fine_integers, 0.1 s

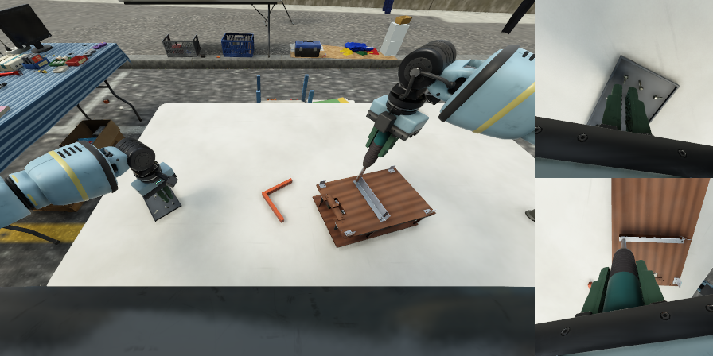R 549 -299 246, 1 -1 -100, -86 -50 0, 33. L 521 348 39, 0 0 -100, -80 59 1, 7. Base. Camera 160 0 604, 62 0 -78, 0 -100 0
54864,-29882,24614,27186,-15633,181,3258,52079,34804,3930,14150,-28023,-70,735,0,0,0

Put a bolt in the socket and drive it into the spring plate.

54964,-29783,24714,27200,-15635,175,99,52077,34812,3960,14152,-28027,-65,868,7,-23,0
